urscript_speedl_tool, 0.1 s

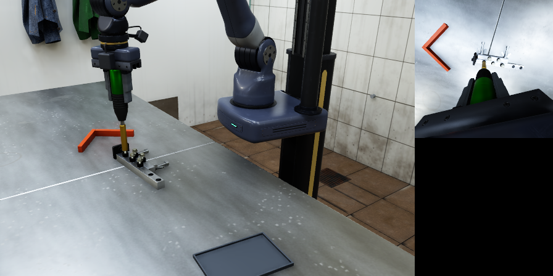R -217 272 906, 1 100 1, 91 0 -41, 36. Base. Camera 1218, 0 39 92, 100 0 0

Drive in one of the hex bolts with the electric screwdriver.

speedl(in_tool([0.000, 0.000, 0.000, 0.00, 0.00, 0.00]), a=5)
rq_move(255)
set_base([0.000, 0.000, 0.00])
